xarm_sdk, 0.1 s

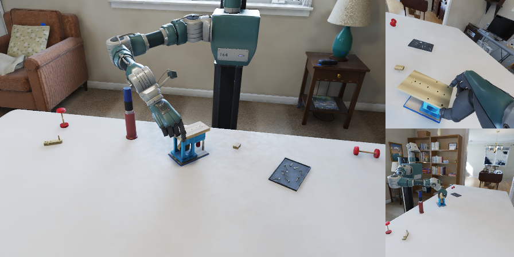R 561 -141 102, -19 20 -96, 72 69 0, 33, tips 15 13 125, 15 77 125, 6 44 66, -10 42 59, -21 41 53. Base. Camera 1439 38 662, -85 -12 -51, -15 99 1
arm.set_servo_cartesian([560.9, -141.1, 101.9, 179.9, -16.2, 133.8])
arm.set_gripper_position(290)
arm.move_thumb(15.3, 12.9, 124.5)
arm.move_index(15.4, 77.3, 125.1)
arm.move_middle(6.2, 44.0, 65.7)
arm.move_ring(-9.6, 41.6, 58.8)
arm.move_little(-21.1, 40.7, 53.4)
base.move(0.0, 0.0, 0.0)

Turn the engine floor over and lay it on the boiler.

arm.set_servo_cartesian([560.8, -141.0, 101.9, 179.9, -16.2, 133.8])
arm.set_gripper_position(157)
arm.move_thumb(15.5, 18.1, 124.2)
arm.move_index(15.4, 71.2, 125.1)
arm.move_middle(6.2, 43.9, 65.8)
arm.move_little(-21.0, 40.7, 53.4)
base.move(0.0, -0.1, 0.0)
